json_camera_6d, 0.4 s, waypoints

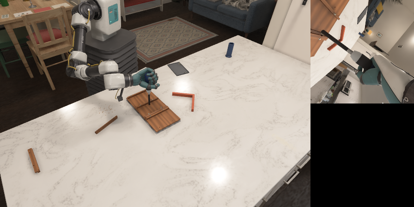R 25 -92 1011, 94 28 -18, 32 -59 74, 0, tips 35 61 104, 20 35 71, 5 35 71, -9 31 66, -23 36 55. Base. Camera 832, -1 -74 -67
{"arm": {"position": [0.025, -0.092, 1.011], "rotation": [-0.101, 0.755, 0.648, 0.319, -0.593, 0.740], "gripper": 0.000, "thumb": [0.035, 0.061, 0.104], "index": [0.020, 0.035, 0.071], "middle": [0.005, 0.035, 0.071], "ring": [-0.009, 0.031, 0.066], "little": [-0.023, 0.036, 0.055]}, "base": [0.000, 0.000, 0.000]}

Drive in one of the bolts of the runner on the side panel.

{"arm": {"position": [0.025, -0.092, 1.010], "rotation": [-0.106, 0.753, 0.649, 0.319, -0.593, 0.740], "gripper": 0.000, "thumb": [0.034, 0.063, 0.103], "index": [0.021, 0.045, 0.060], "middle": [0.005, 0.043, 0.055], "ring": [-0.011, 0.041, 0.052], "little": [-0.016, 0.047, 0.053]}, "base": [-0.002, -0.018, 0.000]}
